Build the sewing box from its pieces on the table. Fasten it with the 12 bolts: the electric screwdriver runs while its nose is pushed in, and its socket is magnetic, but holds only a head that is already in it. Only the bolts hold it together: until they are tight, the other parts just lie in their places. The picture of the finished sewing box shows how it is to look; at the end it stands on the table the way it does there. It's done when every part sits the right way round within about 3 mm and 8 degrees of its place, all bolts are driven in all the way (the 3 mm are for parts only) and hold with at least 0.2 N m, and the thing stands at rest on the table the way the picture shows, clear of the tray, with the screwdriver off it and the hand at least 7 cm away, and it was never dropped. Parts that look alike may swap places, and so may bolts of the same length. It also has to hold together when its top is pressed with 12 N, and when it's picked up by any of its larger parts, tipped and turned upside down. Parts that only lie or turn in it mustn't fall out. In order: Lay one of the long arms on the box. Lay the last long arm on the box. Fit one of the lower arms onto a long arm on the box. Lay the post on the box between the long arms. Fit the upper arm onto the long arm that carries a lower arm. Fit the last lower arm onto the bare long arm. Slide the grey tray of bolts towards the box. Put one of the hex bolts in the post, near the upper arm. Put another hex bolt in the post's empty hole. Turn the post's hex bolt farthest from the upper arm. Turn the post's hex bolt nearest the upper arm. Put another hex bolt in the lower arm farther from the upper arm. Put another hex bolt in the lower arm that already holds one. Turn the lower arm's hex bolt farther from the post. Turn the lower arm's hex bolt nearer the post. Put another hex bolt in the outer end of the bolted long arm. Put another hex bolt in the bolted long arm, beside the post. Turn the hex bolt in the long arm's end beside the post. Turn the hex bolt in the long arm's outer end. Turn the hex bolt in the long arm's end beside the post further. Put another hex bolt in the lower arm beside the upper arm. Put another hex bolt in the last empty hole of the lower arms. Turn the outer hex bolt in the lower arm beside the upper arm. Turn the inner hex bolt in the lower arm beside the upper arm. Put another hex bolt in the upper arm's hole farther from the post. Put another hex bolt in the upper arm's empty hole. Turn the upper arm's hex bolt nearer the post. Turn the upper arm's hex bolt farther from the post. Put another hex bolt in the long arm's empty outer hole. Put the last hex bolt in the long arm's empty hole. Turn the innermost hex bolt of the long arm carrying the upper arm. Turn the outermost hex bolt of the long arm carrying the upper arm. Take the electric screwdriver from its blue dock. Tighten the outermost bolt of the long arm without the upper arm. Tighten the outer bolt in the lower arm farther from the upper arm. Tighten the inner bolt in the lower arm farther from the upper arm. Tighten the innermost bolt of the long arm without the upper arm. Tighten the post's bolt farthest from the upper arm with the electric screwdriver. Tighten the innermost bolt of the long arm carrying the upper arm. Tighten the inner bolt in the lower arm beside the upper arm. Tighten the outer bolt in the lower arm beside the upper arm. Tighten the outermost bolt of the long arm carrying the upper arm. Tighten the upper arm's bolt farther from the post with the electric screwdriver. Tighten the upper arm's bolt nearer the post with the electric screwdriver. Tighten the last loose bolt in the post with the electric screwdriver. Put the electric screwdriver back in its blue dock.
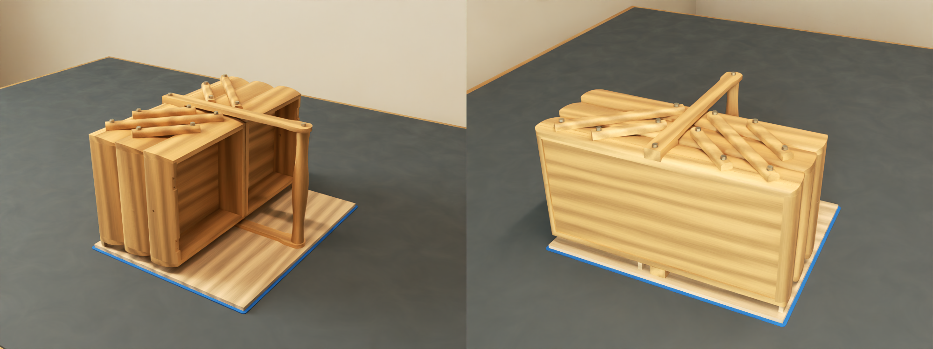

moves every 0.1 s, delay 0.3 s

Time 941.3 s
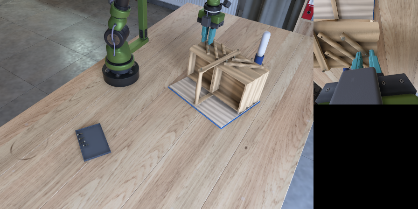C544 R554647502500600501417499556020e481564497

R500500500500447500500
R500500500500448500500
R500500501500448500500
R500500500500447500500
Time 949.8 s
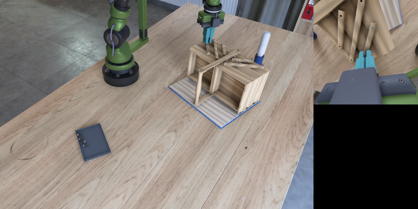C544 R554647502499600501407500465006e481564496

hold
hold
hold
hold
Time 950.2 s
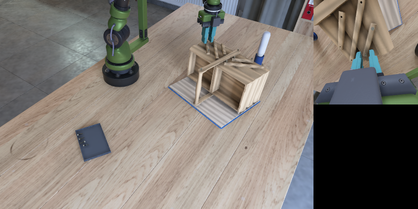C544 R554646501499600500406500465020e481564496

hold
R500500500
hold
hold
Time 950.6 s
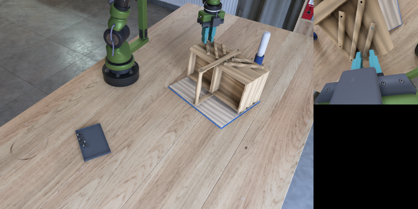C544 R554646501499600500407500465020e481564496

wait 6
R500499500
R500495500
R500492500500499500500
R500491495500494500500
R500491489500488500500
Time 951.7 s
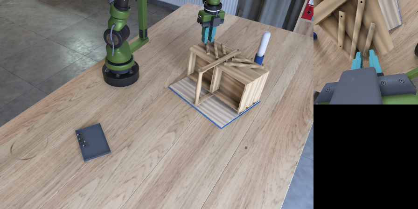C544 R554646501499600500407499464020e481564496

R499495485500484500500
R499499483500483500500
R499501483500482500500
R499501482500481500500
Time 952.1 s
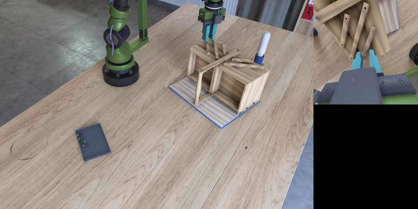C544 R554642498499600500411500454020e480564496

R499501482500481500500
R499501483500482500500
R499504484500484500500
R500508487499487500500
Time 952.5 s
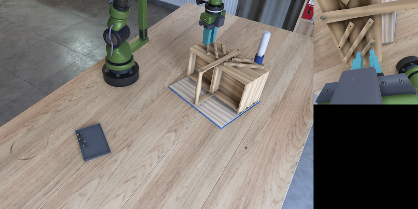C544 R553643491499600501427500431020e479564495

R500510492499493500500
R500510497500494500500
R500506499500478500500e501501494
R500502501500458500500
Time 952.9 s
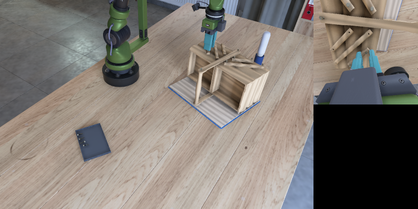C544 R553645485499600500444500417020e479564493

R500500500500447500500
R500500500500445500500
R500500500500445500500
R500500500500445500500
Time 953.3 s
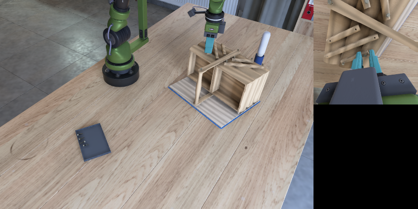C544 R553647485500600500483500402020e480564491

R500500500500445500500
R500500500500445500500
R500500500500445500500
R500499500500445500500
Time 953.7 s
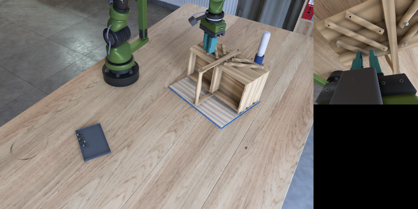C544 R553647484500600500560500420020e480564490

R500499501500445500500
R500500500499445500500
R499500500499445500500
R499500501500449500500
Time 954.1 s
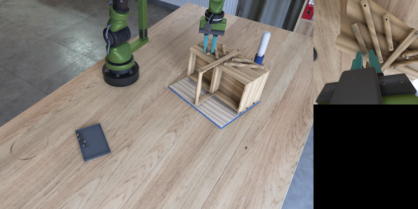C544 R553647485500600500599500488020e480565488

R500500500500468500500
R500500500500488500500
R500500500
hold
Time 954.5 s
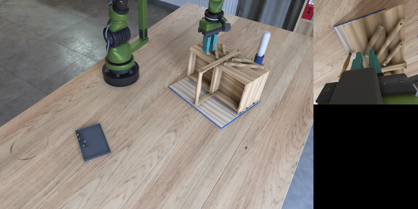C544 R553647485500600500581500559020e479565487

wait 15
R501500500502500501500
R501501500503500502500
R500501500503500502500
hold
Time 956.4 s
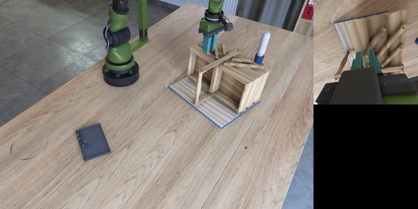C544 R553647485500600500578500562020e479565486

hold
hold
R500500500500500500480
hold
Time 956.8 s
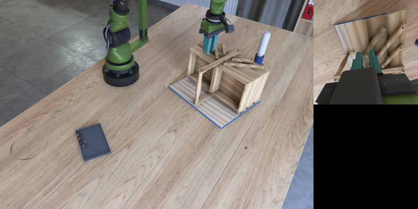C544 R553647485498600503578500562020e480565485

hold
hold
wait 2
R500500500499500500500
R500500500497500498500
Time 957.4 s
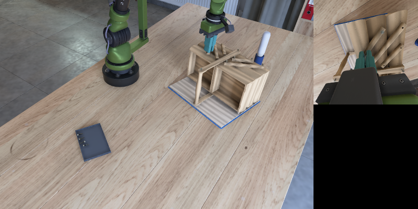C544 R553647485498600503578500562006e480565485

R500501500497510498500
R500501500498530499500
R500501500499546500500
R500501500500552500500
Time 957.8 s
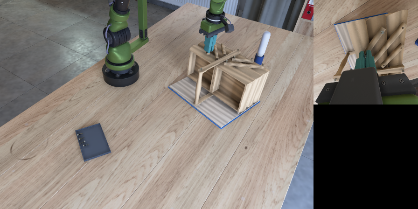C544 R553647485499600502578500562006e480565485

R500501500500553499500
R500501500500553499500
R500501500500552500500
R500501500501552500500
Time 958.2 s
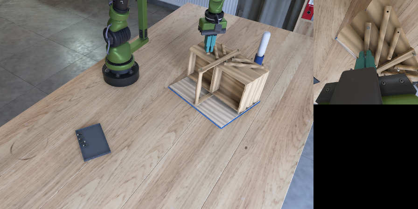C544 R553647485500600500600500510006e479565488

R501501500501553500500
R501501501500553500500
R501501501500553500500
R501501501500553499500
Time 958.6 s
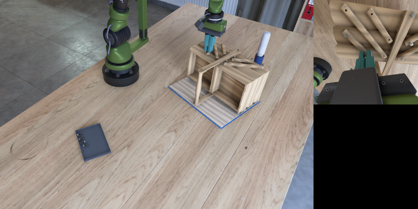C544 R553647485500600500578500437006e479564490

R501501501501552499500
R501501501501552499500
R501501500501553499500
R501501500500553499500
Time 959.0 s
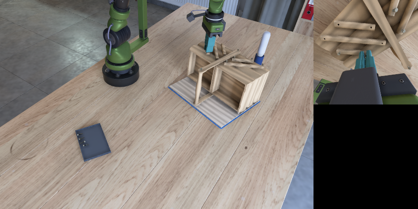C544 R553647485499600499511499401006e480564491

R501501500500553500500
R501501500500552500500
R501500500500552499500
R501500500500553499500
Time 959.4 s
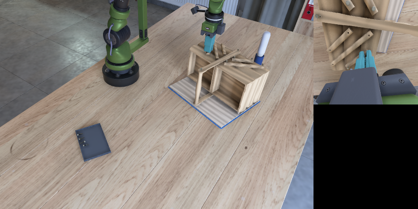C544 R553647485499600500438500422006e480564493

R501500500500553499500
R501501500500553500500
R500501500500553500500
R500501500500553500500
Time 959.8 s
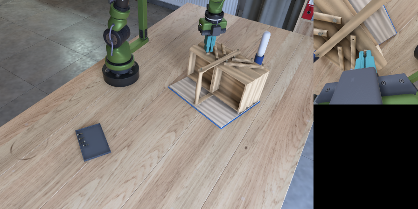C544 R553647485500600500401500487006e480564494

R500501500500552500500
R500501500500552500500
R500501500500553500500
R500501500500553500500
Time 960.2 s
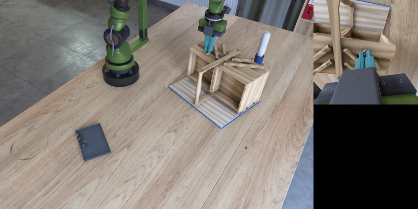C544 R553647485500600500421500561006e480564495

R500501500500543500515
R500501500500522500514
hold
R500501501500501500500
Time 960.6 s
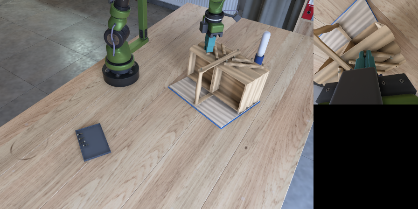C544 R553647485500600501486499599006e481564496

R500500501
hold
R500499500500489499500
R500499500500469499500
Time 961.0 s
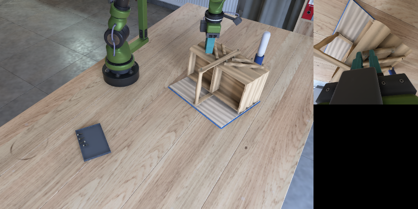C544 R553647485500600501506499600020e481564496

R500499500500454500500e499500494
R500500499499448500500
R500500499500448500500
R500500500500447500500
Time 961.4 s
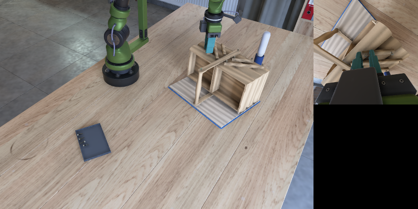C544 R553647485501600501486499599020e480564496

R500500500500447500500
R500500500500447500500
R500500501500448500500
R500500500499448500500
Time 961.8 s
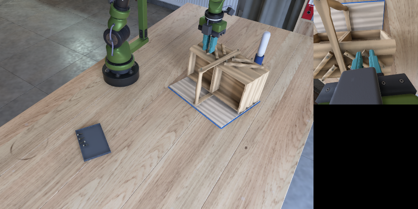C544 R553647485500600501421500562020e480564494

R500500500499447500500
R500500500500447501500
R499500500500447501500
R500500499500447500500
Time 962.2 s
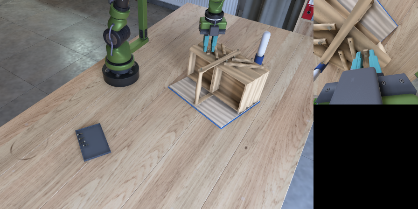C544 R553647485500600500401500489020e480564493

R500500500500448500500
R500500500500448500500
R500500500500447500500
R500500500500447500500
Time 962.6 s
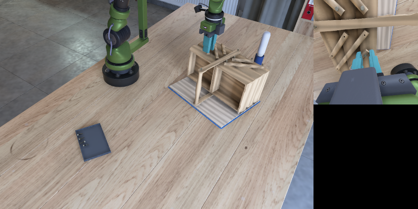C544 R553647485500600500437500422020e480564492

R500500500500447500500
R500500500500447500500
R500500500499448500500
R500500500499448500500
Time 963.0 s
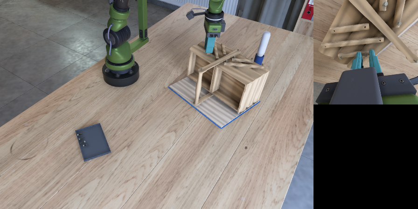C544 R553647485500600500510500401020e480564491

R500500499500447500500
R501500500500447500500
R501500500500447500500e500501492
R500500500500447500500
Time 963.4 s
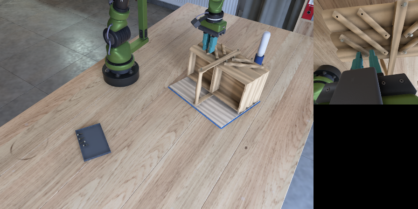C544 R553647485500600499577500436020e479564490

R500500500500448500500
R500500501500448500500
R500500500500457500500
R500500500500477500500
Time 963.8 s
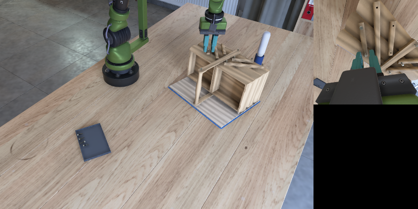C544 R553647485500600500600500509020e479565487

hold
hold
hold
hold
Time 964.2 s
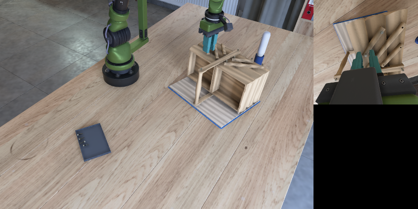C544 R553647485500600500578500562020e479565486

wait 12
R500500500500500500480
hold
R499500500
hold
hold
hold
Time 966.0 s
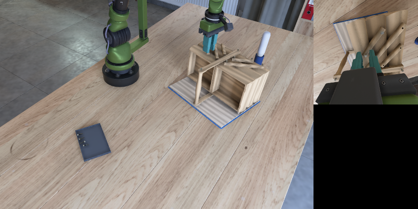C544 R553647485500600500578500562013e479565486

R500500499500504500500
R500500499500522500500
R500501499500543500500
R500501500499553500500
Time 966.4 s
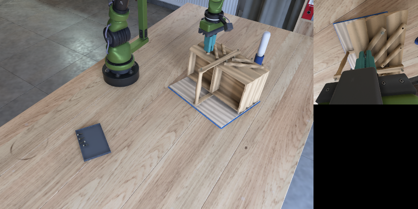C544 R553647485500600500579500562006e479565486

R500501499499555500500
R500501500500555500500
R500501500501555500500
R500501500500555500500
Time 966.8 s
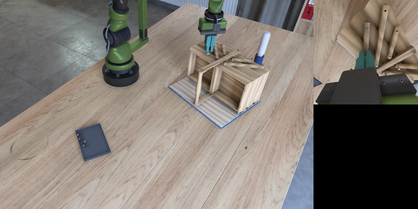C544 R553647485500600500600500505006e479565488

R500501500500555500500
R500500500501555500500
R499500500501556500500
R500500500500556500500
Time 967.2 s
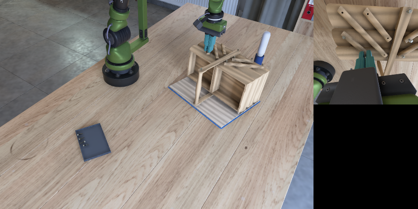C544 R553647485500600499572499431006e479564489

R500500501500555500500
R500499500501555500500
R500499500501555500500
R500498501500555500500
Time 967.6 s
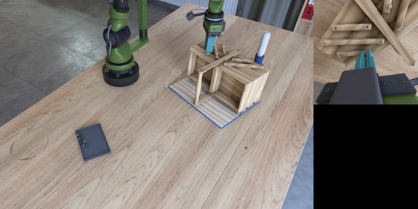C544 R553647485500600500499500400006e480564491

R500498501500555500500
R500498501500555500500
R500498500501552500500
R500498500501533499500
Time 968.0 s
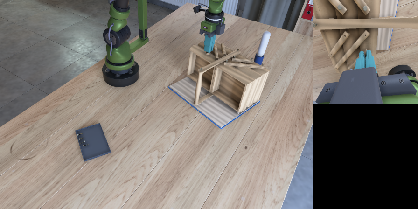C544 R553647485499600500427499432006e480564492

R500498500500512499500
hold
hold
hold
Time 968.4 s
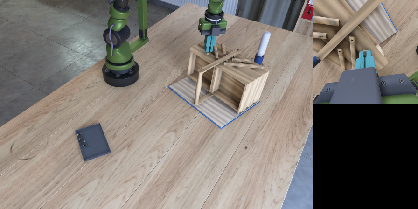C544 R553647485500600501401500485006e480564493

hold
hold
R500498500500500500515
R500498500500500500514
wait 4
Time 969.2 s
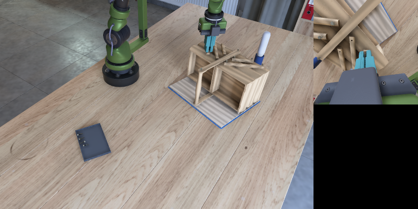C544 R553647485500600500401500485006e480564494

hold
hold
hold
R500500500
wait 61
R500499500
R500495500
R500491499
R499486494501501500500
R497483487502503500507
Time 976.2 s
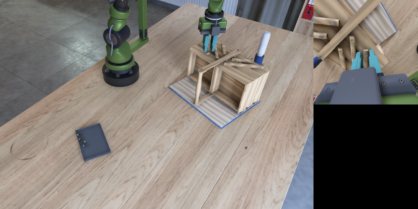C544 R553646485500600500401500485020e480564494

R493488474505506501500
R489496463507508501514
R486501457508509501500
R485500456507510500500
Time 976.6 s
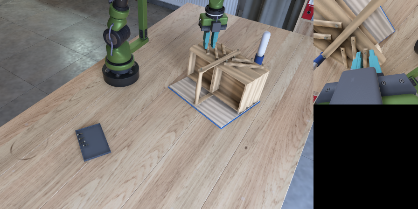C544 R552641482500600502401500487020e478563494

R484499456507510500500
R483498458508509500500
R480498459508509500500
R477499460508510499500
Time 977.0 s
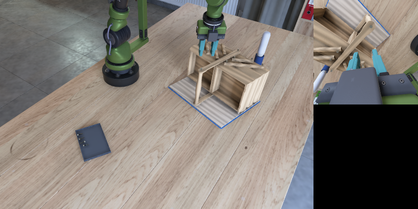C544 R547640465500599512400500500034e478564489

R474502461507510499500
R473505462507509499500e496505479
R471508463507509499500
R469512466507509498500
